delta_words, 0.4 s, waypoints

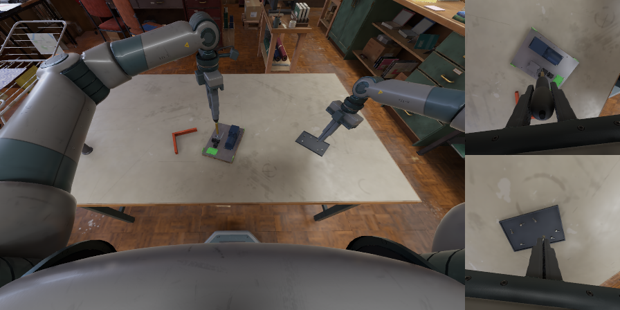R 430 580 476, -19 98 -9, 42 0 -91, 2. L -75 424 503, 0 100 1, 41 1 -91, 34. Base. Head -1 56. Camera 647, 0 84 55, 100 0 0

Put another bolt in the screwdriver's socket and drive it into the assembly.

R left 2 up 2 near 1 tipaway 1 ccw 2 tipleft 1 close 2 L up 4 tipaway 0 close 10 B500500500 E499500
